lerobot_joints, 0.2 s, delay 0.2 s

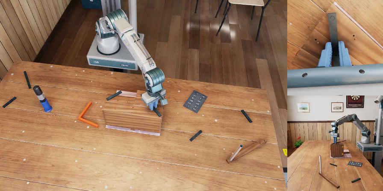R joints -29 45 12 64 -9 71 -3, 578 372 949, 0 1 -100, 69 -73 0, 13. Torso joints 455. Base. Camera 1256 423 1937, -60 -9 -80, -15 99 0
{"j1.pos": -29.1, "j2.pos": 45.0, "j3.pos": 12.2, "j4.pos": 64.5, "j5.pos": -8.7, "j6.pos": 71.0, "j7.pos": -2.6, "grip.pos": 12, "t1.pos": 455.1, "forward.pos": 0.0, "left.pos": 0.0, "turn_left.pos": 0.0}

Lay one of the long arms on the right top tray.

{"j1.pos": -29.2, "j2.pos": 44.9, "j3.pos": 12.2, "j4.pos": 64.6, "j5.pos": -8.8, "j6.pos": 70.9, "j7.pos": -2.6, "grip.pos": 25, "t1.pos": 454.9, "forward.pos": 0.0, "left.pos": 0.0, "turn_left.pos": 0.0}
